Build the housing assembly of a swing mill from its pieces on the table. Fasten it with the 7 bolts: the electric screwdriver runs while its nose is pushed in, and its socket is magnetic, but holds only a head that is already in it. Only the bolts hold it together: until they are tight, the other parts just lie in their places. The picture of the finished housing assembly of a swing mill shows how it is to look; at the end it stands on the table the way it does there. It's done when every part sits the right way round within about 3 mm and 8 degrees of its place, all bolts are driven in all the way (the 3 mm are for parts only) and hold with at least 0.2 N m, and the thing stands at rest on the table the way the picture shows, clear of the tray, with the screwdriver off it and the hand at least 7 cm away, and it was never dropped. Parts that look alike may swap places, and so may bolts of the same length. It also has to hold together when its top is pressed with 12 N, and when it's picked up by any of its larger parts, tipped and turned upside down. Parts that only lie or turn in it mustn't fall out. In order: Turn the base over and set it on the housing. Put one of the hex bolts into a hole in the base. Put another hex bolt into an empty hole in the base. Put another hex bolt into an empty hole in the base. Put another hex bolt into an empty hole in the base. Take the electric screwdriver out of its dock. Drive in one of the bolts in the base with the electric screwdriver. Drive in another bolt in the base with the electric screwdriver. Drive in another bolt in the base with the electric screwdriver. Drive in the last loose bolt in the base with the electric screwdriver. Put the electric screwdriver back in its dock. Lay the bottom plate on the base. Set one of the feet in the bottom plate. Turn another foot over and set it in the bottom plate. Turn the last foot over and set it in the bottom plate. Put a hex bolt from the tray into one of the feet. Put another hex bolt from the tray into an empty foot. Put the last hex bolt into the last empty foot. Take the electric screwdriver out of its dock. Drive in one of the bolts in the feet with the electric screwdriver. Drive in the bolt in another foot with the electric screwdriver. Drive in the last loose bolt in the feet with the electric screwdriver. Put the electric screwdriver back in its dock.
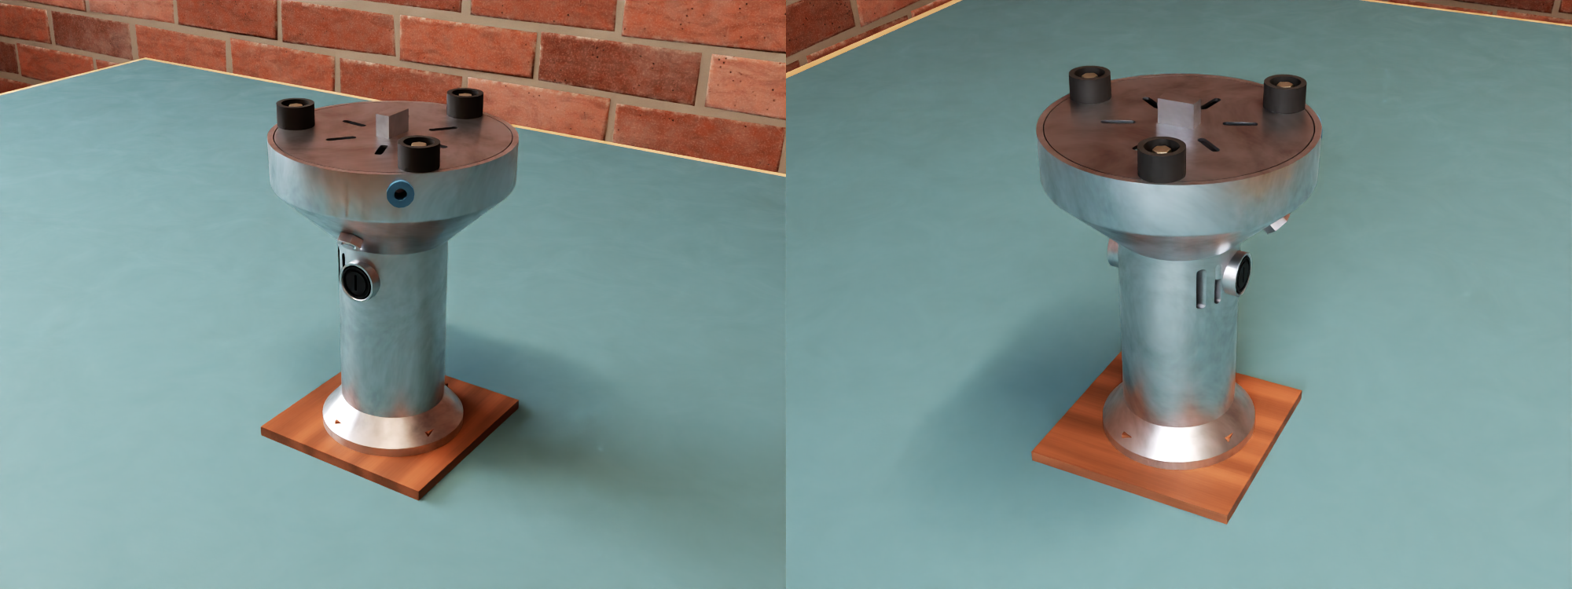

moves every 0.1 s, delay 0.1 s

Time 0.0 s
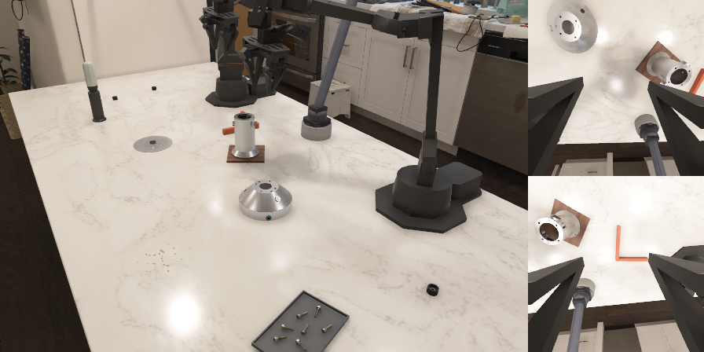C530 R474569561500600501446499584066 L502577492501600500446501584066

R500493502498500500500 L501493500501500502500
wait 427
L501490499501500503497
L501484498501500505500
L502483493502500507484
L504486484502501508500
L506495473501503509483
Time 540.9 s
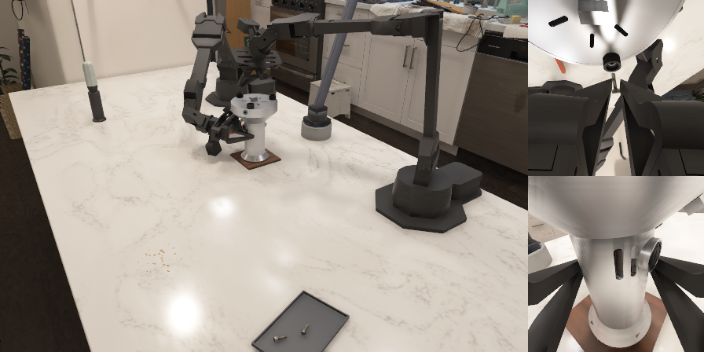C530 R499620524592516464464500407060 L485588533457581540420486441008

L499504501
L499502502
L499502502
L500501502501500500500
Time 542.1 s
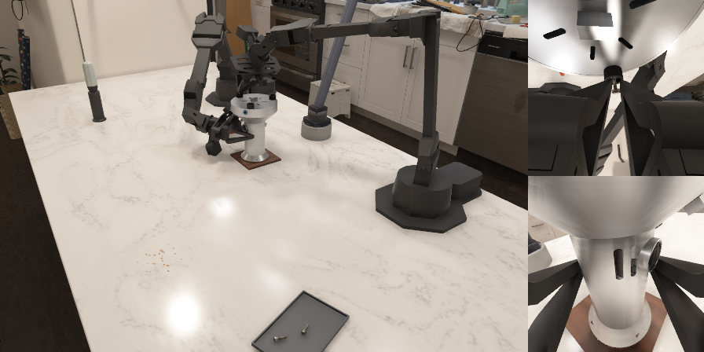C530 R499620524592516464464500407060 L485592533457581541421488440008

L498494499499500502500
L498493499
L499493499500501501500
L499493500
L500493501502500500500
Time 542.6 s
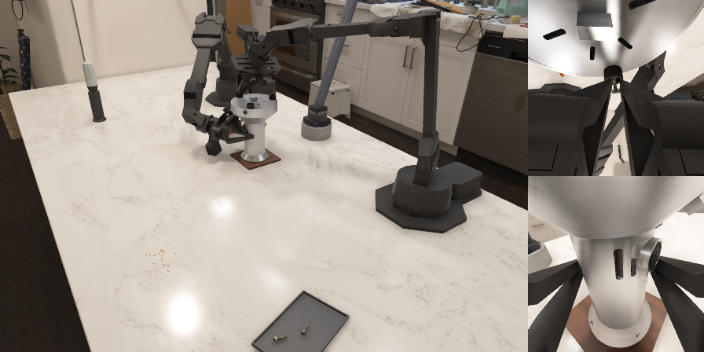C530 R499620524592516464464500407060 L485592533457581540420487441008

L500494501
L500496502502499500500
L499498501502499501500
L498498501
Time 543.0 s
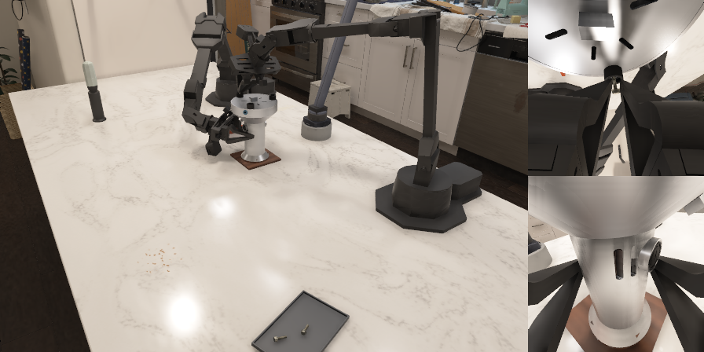C530 R499620524592516464464500407060 L485592533458581541421488440008

L498498500501499502500
L499497498500500501500
L499497498499500501500
L500496498
hold
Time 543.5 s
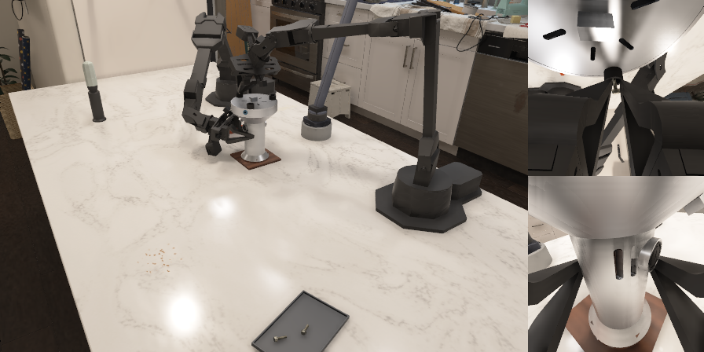C530 R499620524592516464464500407060 L485592533457580541421488440008

hold
hold
hold
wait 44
L500494498500500501521
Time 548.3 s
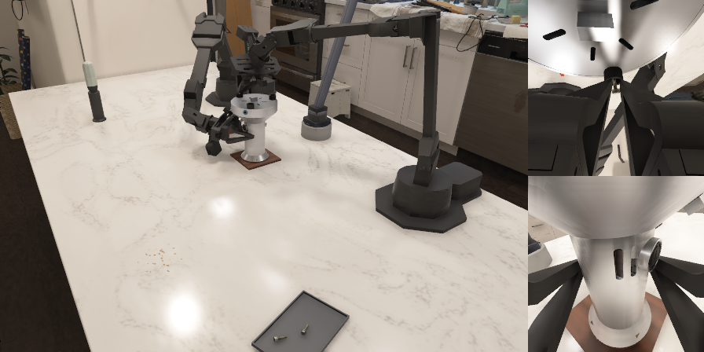C530 R499620524592516464464500407060 L485592533457581541421488440008

L500490499501500502500
L499487501502500502500
L500491504503500500500
L500495506505501497500
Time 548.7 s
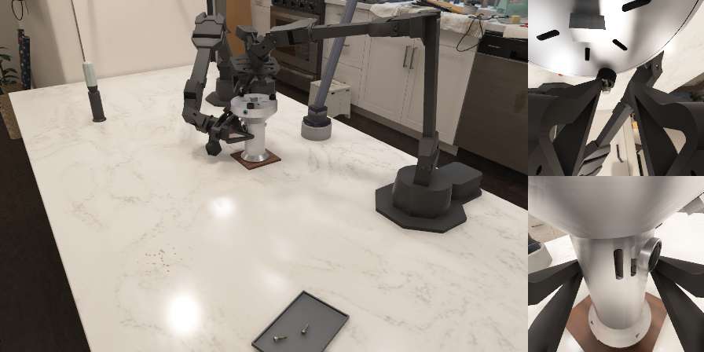C530 R499620524592516464464500407060 L484592533457581540421488439029

L500497506507501494500
L498499505508501492500
L497499503507500493500
L497500502506500494500
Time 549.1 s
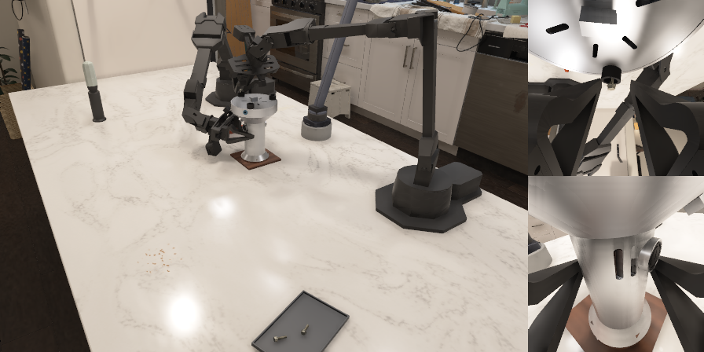C530 R499620524592516464464500407060 L485592534463581546420497440029

hold
hold
hold
hold
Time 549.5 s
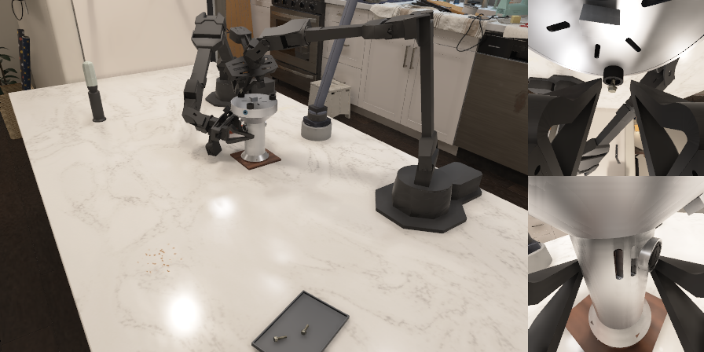C530 R499620524592516464464500407060 L485593535466581549420503440029

hold
L498494500501500501471
hold
hold
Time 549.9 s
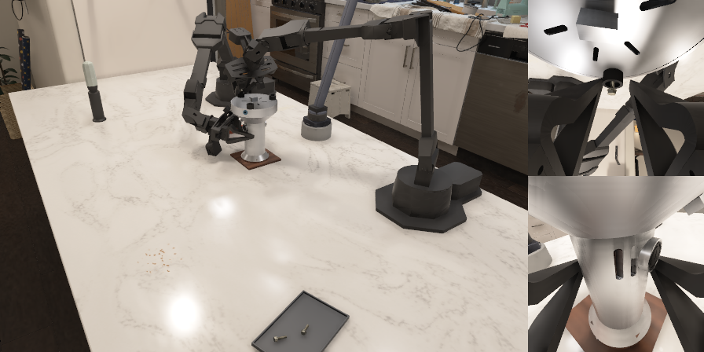C530 R499620524592516464464500407060 L485593535467581549420503440023

hold
hold
L497493499500500501500
L497493498499500502500
L497493497498500502500
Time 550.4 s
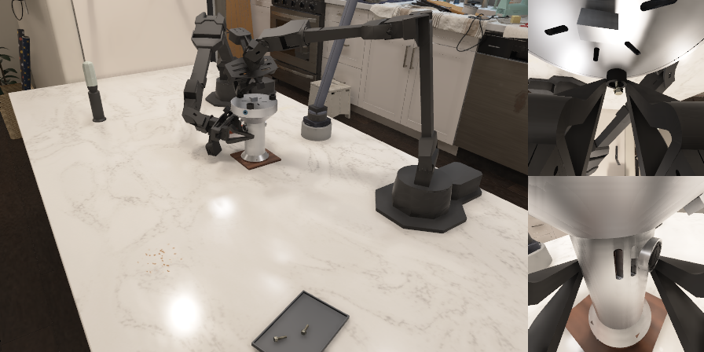C530 R499620524592516464464500407060 L485594535467581548420503440019

L497492497498501502500
hold
L497493498499501502500
L497493499
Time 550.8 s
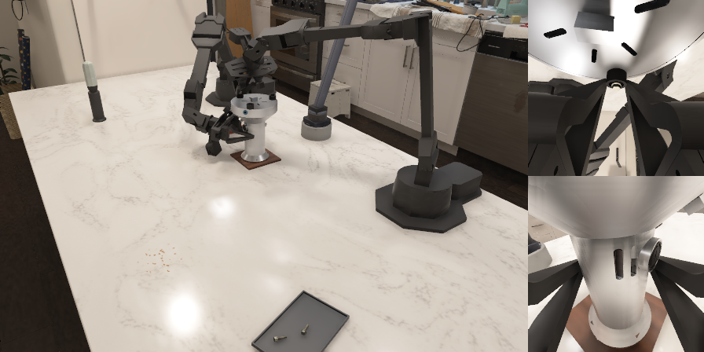C530 R499620524592516464464500407060 L485593534467582547419502441019

L498493499
L499493499500500501500
L500493500
L500495500501500500500
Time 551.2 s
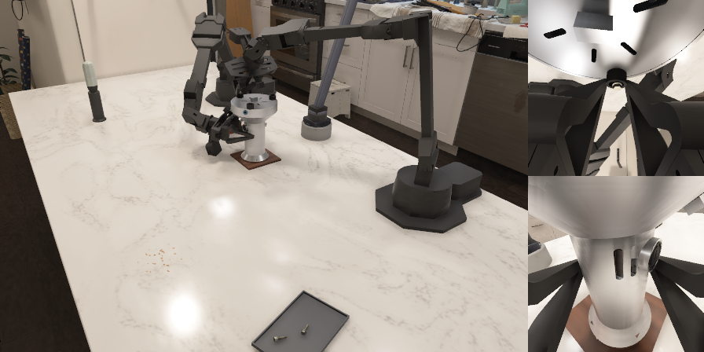C530 R499620524592516464464500407060 L485593534467582546419501441019

L500497500501499500500
L500497501
L499497501502499501500
L498497500501499501500
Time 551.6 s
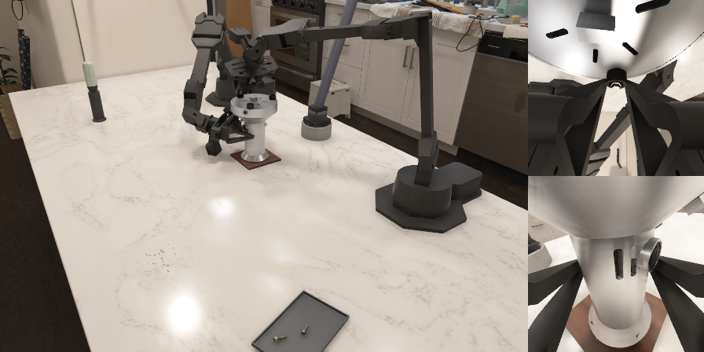C530 R499620524592516464464500407060 L485593534467582547419502441019

L497496499501499502500
L497494498500500502500
L496493497499500503500
L497493497499500502500
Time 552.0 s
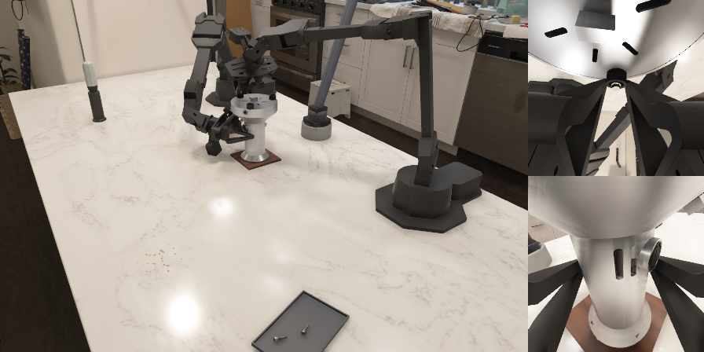C530 R499620524592516464464500407060 L485593534467582547420502440019

L498493497499501502500
L499492498500500501500
L499493498500500500500
L500495499501500500500
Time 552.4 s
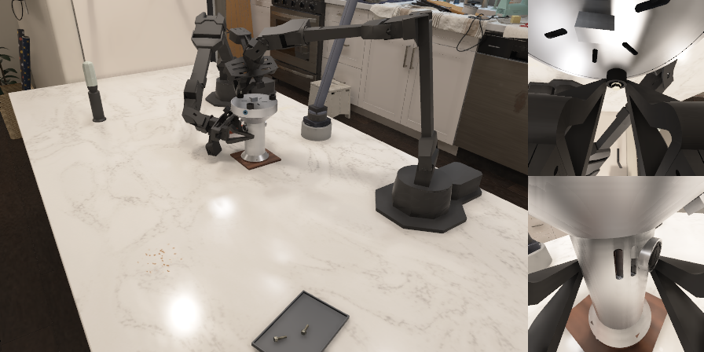C530 R499620524592516464464500407060 L485593534467582546419501441019

L500497499501499500500
L499498499
L499498498501499501500
L498499498
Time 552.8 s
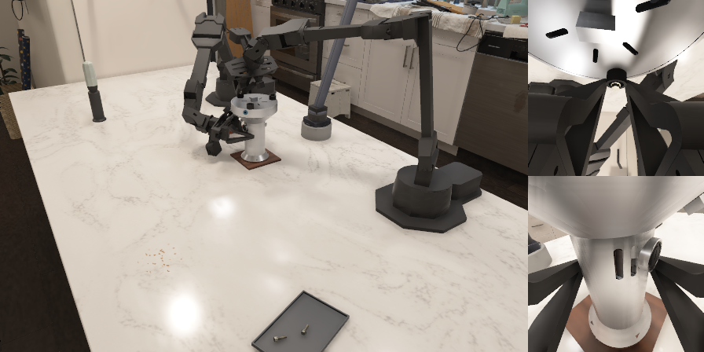C530 R499620524592516464464500407060 L485593534468582546419501441019

hold
hold
hold
hold
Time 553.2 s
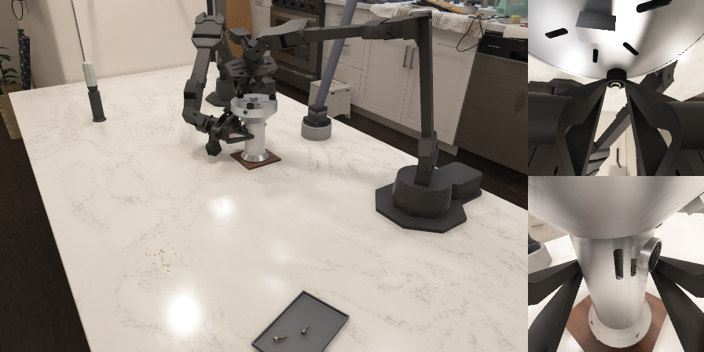C530 R499620524592516464464500407060 L485594534467582547419502441019

hold
hold
hold
hold
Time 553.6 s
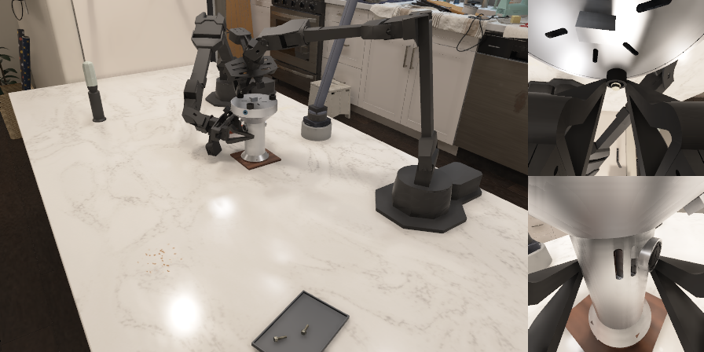C530 R499620524592516464464500407060 L485594534467582547420502441019

hold
hold
hold
hold
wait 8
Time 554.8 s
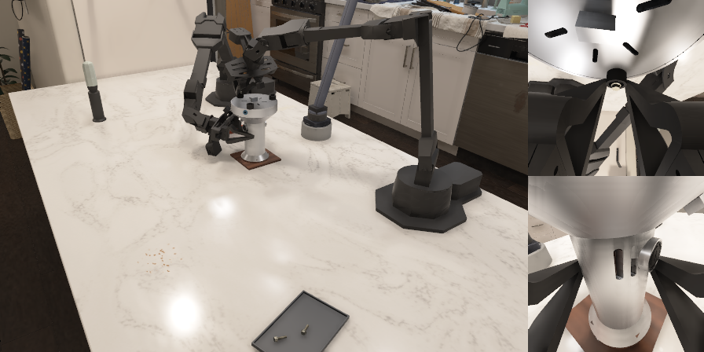C530 R499620524592516464464500407060 L485594534467582547420502441019

hold
hold
hold
hold
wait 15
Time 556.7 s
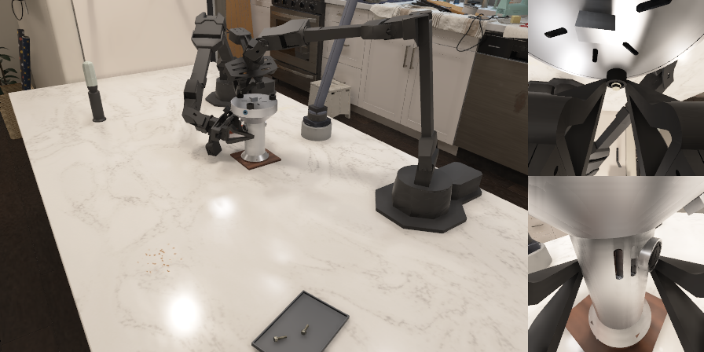C530 R499620524592516464464500407060 L485594534467582547420502441019

hold
hold
hold
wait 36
L499495498500500501500
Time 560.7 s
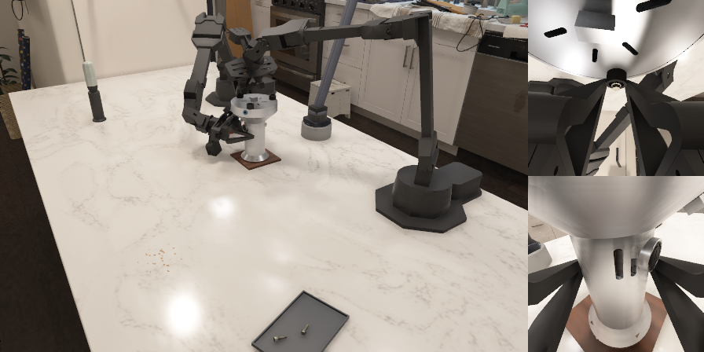C530 R499620524592516464464500407060 L485594534467582547420502440019

L499489500501500502500
L499485500502500503514
L499485500502500503510
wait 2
L500480500
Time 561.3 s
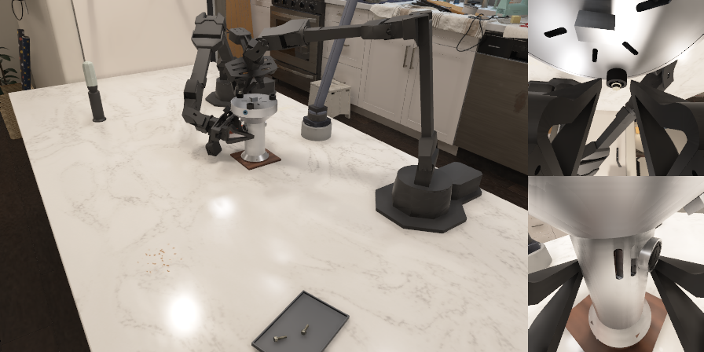C530 R499620524592516464464500407060 L485593534467582547420502441029

L500473500502500504500
L500464500503500505500
L499455499503499506500
L499449493503498507503
L500446485503497507500
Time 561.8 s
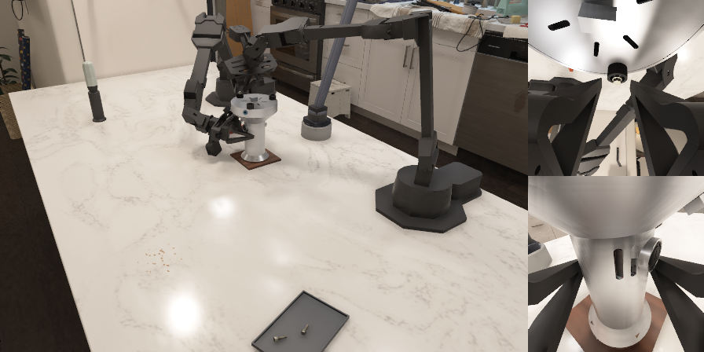C530 R499620524592516464464500407060 L485591534467582547420502441029

L503451471502495507495
L506461454500491504500
L509472440498488502494
L512482430497487499500
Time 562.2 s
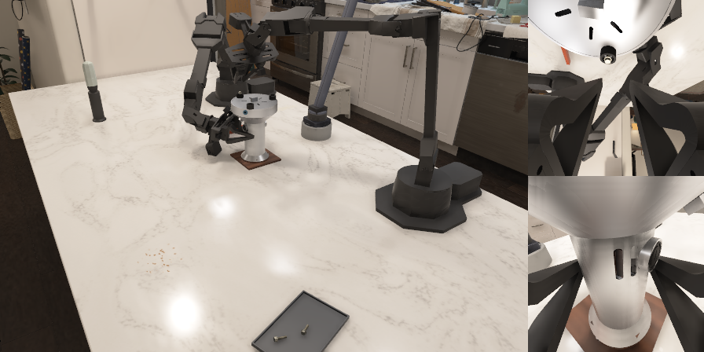C530 R499620524592516464464500407060 L485583528463581546422500437027

L513487426496486498500
L514490424496485497500
L514494424496484496500
L514498425496483496503
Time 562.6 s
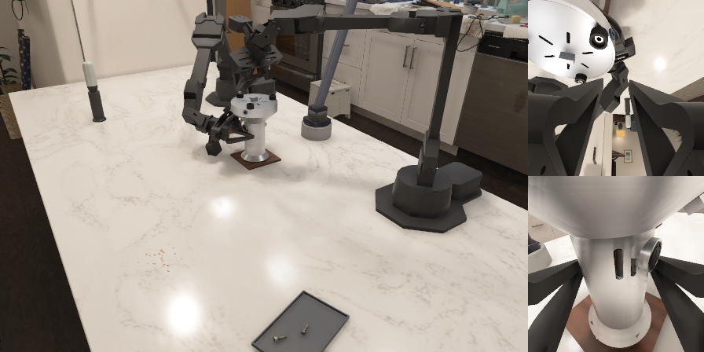C530 R499620524592516464464500407060 L488583504462586535433501425026

L513501425496482495496
L513502425496482495500
L514502425496482494497
L515503426496481494500
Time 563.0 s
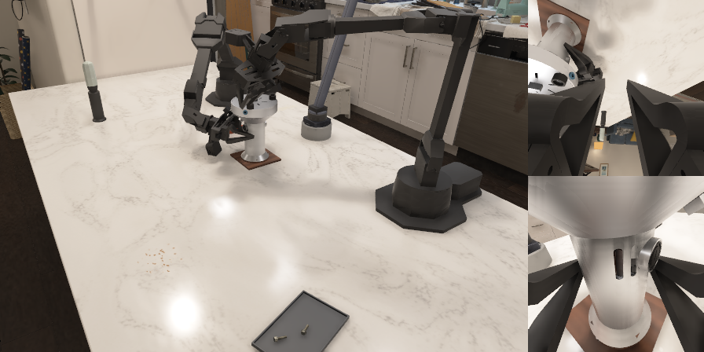C530 R499620524592516464464500407060 L490586484464590525446502416022

L515506427497481492500
L515513427497481491500
L513516426497481490497
L510517426498481490500
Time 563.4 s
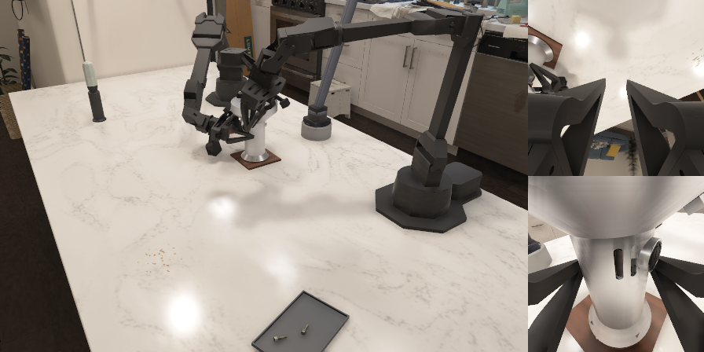C530 R499620524592516464464500407060 L495591459470594514466503406019

L509519427498481490500
L508517427498481491500
L508515427498481491500
L508515428499481491500
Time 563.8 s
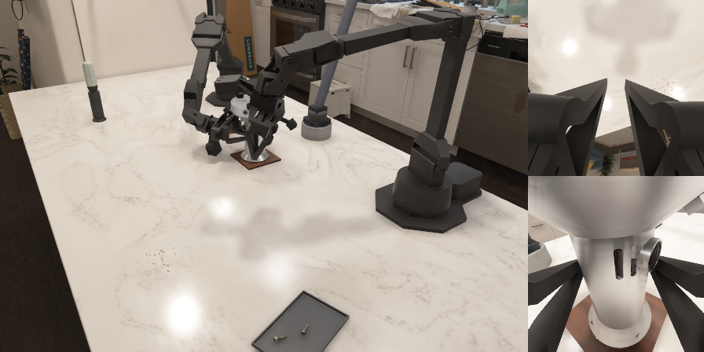C530 R499620524592516464464500407060 L497597440478597507483504402018

L509515429499482491503
L508516430500483491500
L508518430500483492500
L508520429499484492496
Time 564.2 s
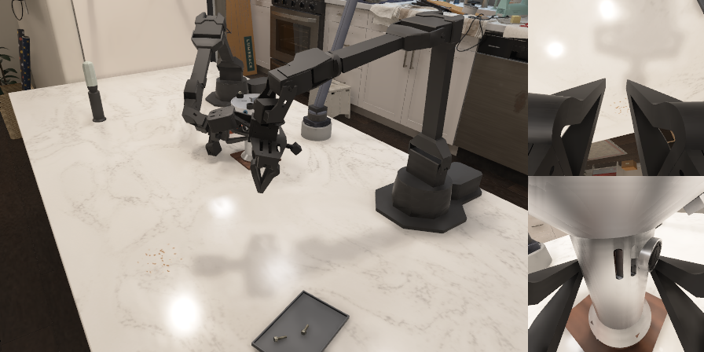C530 R499620524592516464464500407060 L500604416489599503505504400021

L509522429499484493500
L509522429499485493500
L509523431499485494506
L509523432498486495500
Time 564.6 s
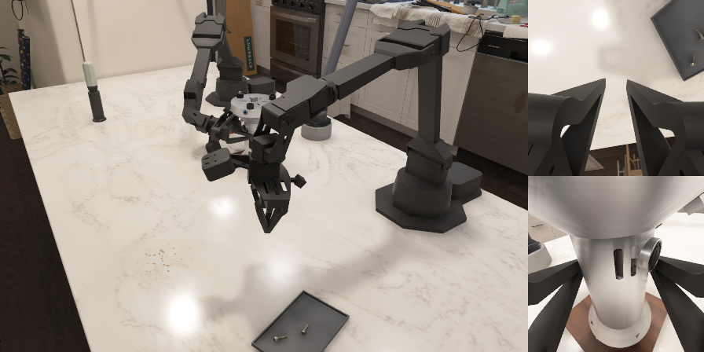C530 R499620524592516464464500407060 L503611398497600502519503402021

L509524433498486495500
L509526434498487496500
L509527439498488498500
L509527447499490499500
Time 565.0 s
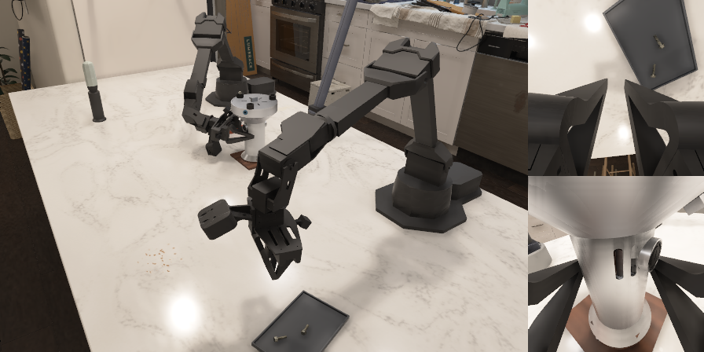C530 R499620524592516464464500407060 L506621376504600502535500406017

L507522459499493500500
L504515473
L501506485
L499499491499499501500
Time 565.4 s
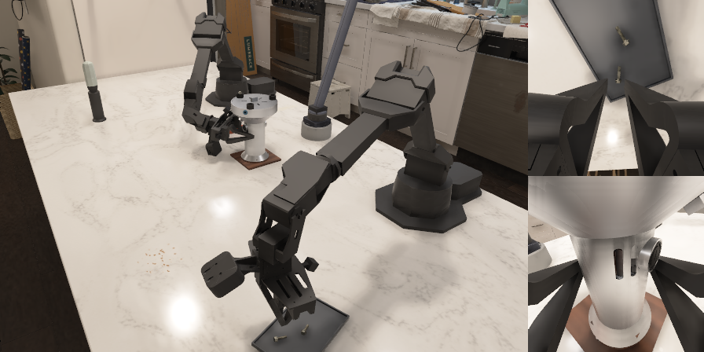C530 R499620524592516464464500407060 L508630365505600502542500409017

hold
hold
L499493496
hold
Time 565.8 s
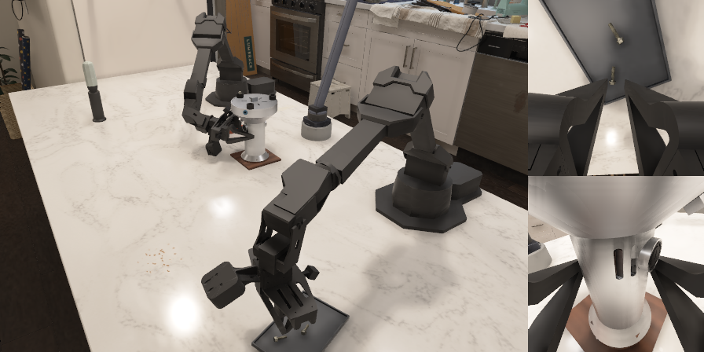C530 R499620524592516464464500407060 L508631364505600503542500409017

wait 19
L499495498499500501503
L498499500499501501500
L497504501499502501500
L496509502500503501495
L495511503
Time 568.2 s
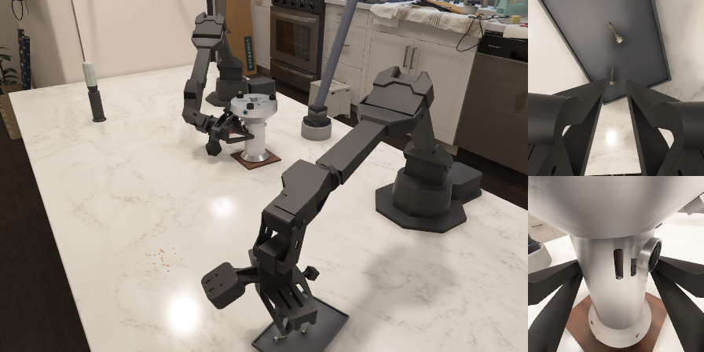C530 R499620524592516464464500407060 L508632364505600502542500409020

L496510503
L496507502
L497504502499501501500
L497502501
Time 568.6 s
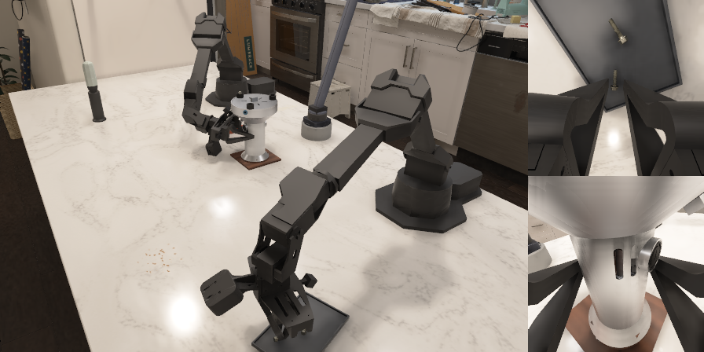C530 R499620524592516464464500407060 L507636364505600503540501408015

hold
hold
hold
hold
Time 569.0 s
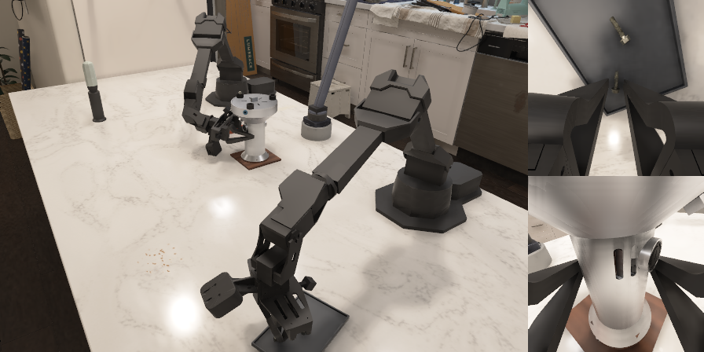C530 R499620524592516464464500407060 L507637365505600503540500408015

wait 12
L498496500
hold
hold
L498494499
L497489498498500502500
L497487497
L497486497
L497486497498500502485
hold
hold
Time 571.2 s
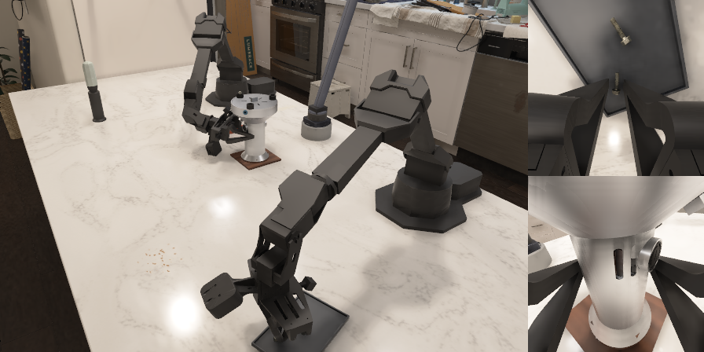C530 R499620524592516464464500407060 L507637365505600503540501408011

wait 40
L496485497497500503500
L495478496
L494469495496500504500
L494462495
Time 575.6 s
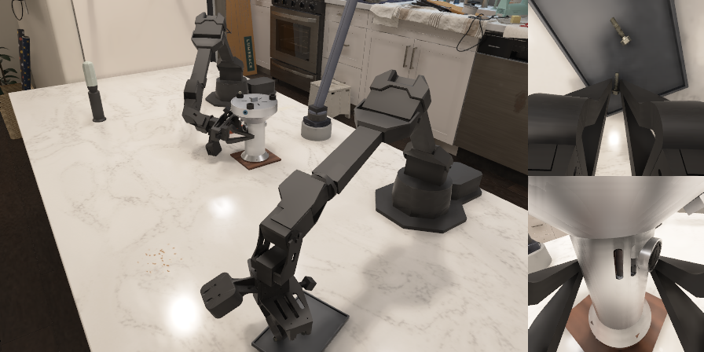C530 R499620524592516464464500407060 L507637365505600503540501408008

L495457495495500505500
L497451497494503506500
L500445500493507507500
L506439506491513508500
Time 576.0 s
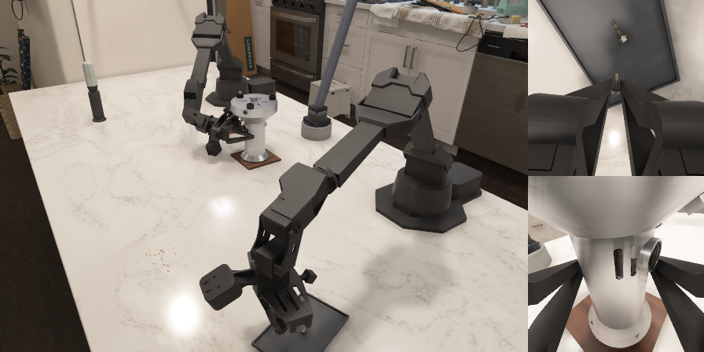C530 R499620524592516464464500407060 L507631365504600502537500407008

L512437514490519508500
L519446524492524507500
L525462533494526504500
L525486534498526501500
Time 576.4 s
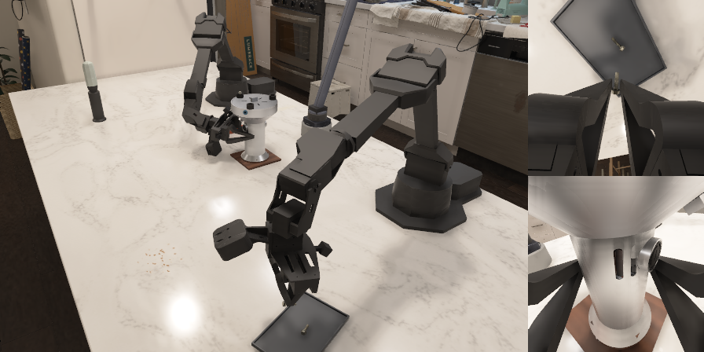C530 R499620524592516464464500407060 L512621370500600497518497402008

L521507530501523499500
L516524520503517497500
L510533512504511496500
L504531506
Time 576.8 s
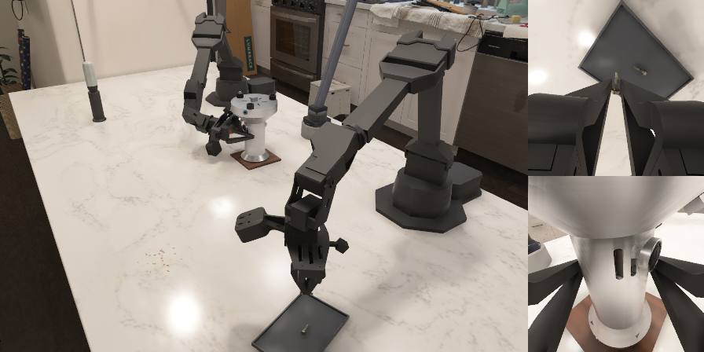C530 R499620524592516464464500407060 L519626379503600500495500400008

L501530503502503498500
L500522502
L499514501
L498508501
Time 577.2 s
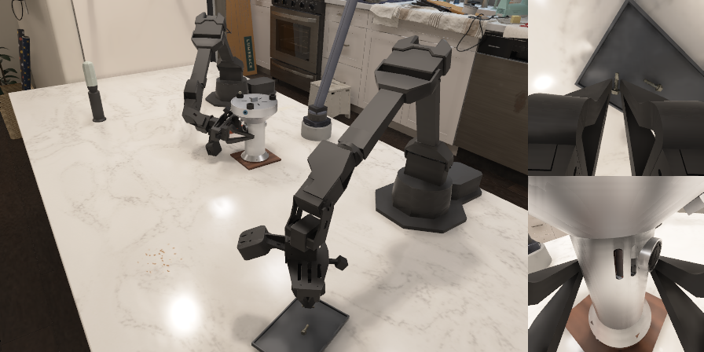C530 R499620524592516464464500407060 L520636380505600503492503400008

hold
hold
L498499500499500501515
L499499500499500501508
